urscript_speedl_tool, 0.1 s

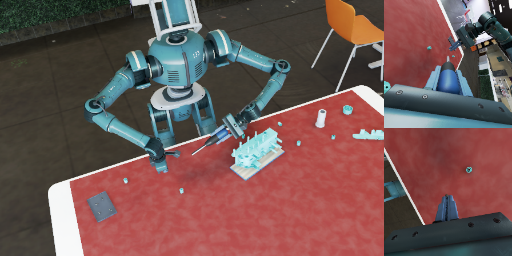R -220 1337 1194, 9 96 25, 21 23 -95, 2. L 21 1247 1290, -85 41 -34, -53 -68 50, 35. Base. Camera 1454, -5 67 74, 100 7 0

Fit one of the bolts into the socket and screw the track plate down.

speedl(in_tool([0.215, -0.022, -0.008, 0.11, 0.12, -0.54]), a=5) # right
rq_move(255) # right
speedl(in_tool([0.004, -0.001, 0.007, 0.00, 0.00, 0.00]), a=5) # left
rq_move(255) # left
set_base([0.000, 0.000, 0.00])
